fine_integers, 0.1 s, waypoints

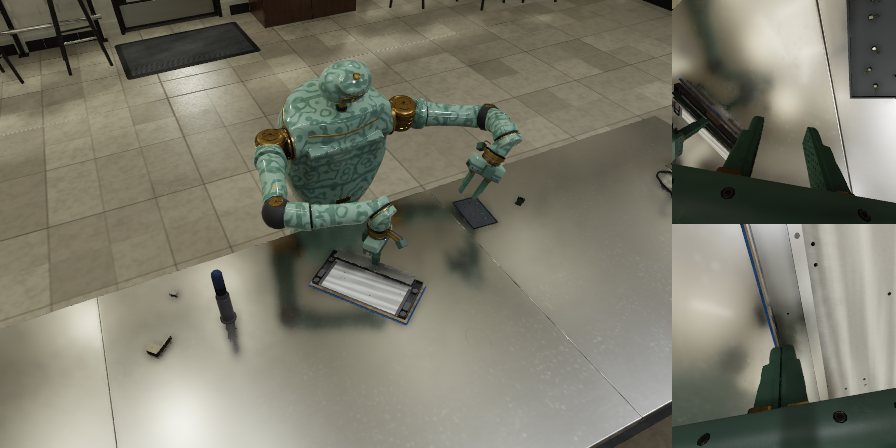R 554 -71 48, -2 -1 -100, 61 -79 0, 0. L 505 290 155, 0 -50 -86, 50 75 -44, 40. Base. Camera 1470 -598 1192, -67 29 -68, 42 91 -2
55411,-7060,4792,29649,10175,-421,0,50494,29032,15499,7496,28146,-7635,4050,0,0,0

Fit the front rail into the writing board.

55495,-6878,3792,29650,10170,-393,0,50432,28999,15448,7474,28113,-7676,4050,0,-1,0
